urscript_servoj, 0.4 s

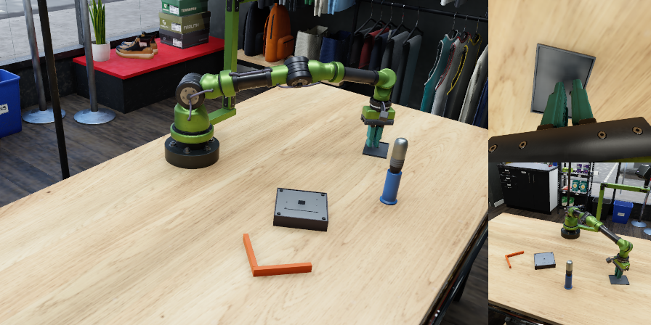R joints -32 73 47 41 -73 93 -98, 408 439 27, 0 0 -100, -75 -67 0, 12. Camera 931 -1024 732, -51 72 -48, 80 60 5
servoj([-0.5617, 1.2661, 0.8129, 0.7211, -1.2747, 1.6294, -1.7135])
rq_move(222)

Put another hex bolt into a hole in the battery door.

servoj([-0.5688, 1.2768, 0.8095, 0.7178, -1.2720, 1.6185, -1.6818])
